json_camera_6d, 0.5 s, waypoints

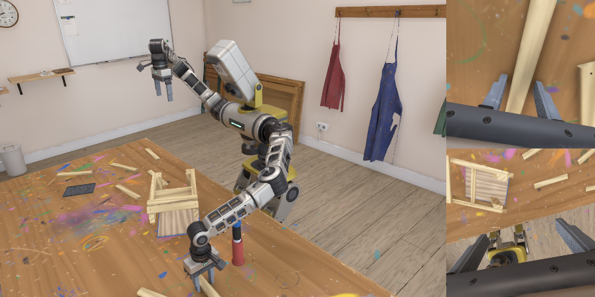R -258 -233 1420, 6 91 42, -55 -32 77, 110. L -62 449 1073, 6 90 42, -80 29 -52, 44. Base. Camera 868, -6 -91 -42
{"right": {"position": [-0.258, -0.233, 1.420], "rotation": [-0.833, 0.278, -0.479, -0.550, -0.322, 0.771], "gripper": 0.110}, "left": {"position": [-0.062, 0.449, 1.073], "rotation": [0.592, 0.309, -0.744, -0.804, 0.295, -0.517], "gripper": 0.044}, "base": [0.000, 0.000, 0.000]}

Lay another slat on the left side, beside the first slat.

{"right": {"position": [-0.258, -0.233, 1.420], "rotation": [-0.834, 0.277, -0.478, -0.549, -0.323, 0.771], "gripper": 0.110}, "left": {"position": [-0.064, 0.438, 1.069], "rotation": [0.585, 0.311, -0.749, -0.809, 0.290, -0.511], "gripper": 0.017}, "base": [0.000, 0.000, 0.000]}
